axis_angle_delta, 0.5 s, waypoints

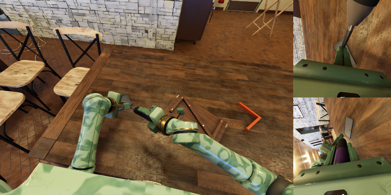R 389 70 938, 51 72 -47, -16 -46 -88, 33. L 462 192 873, 61 -18 -77, -76 13 -63, 2. Base. Camera 130 12 1395, 60 10 -79, 16 -99 0

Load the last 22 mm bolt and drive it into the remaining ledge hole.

right position: 0.0 -0.1 0.1; rotation: 0.62 -0.74 -0.27 0.2; gripper: 2.3
left position: -0.2 -0.3 0.3; rotation: 0.57 0.67 -0.47 3.5; gripper: 0.0
base: 0.0 0.0 0.0
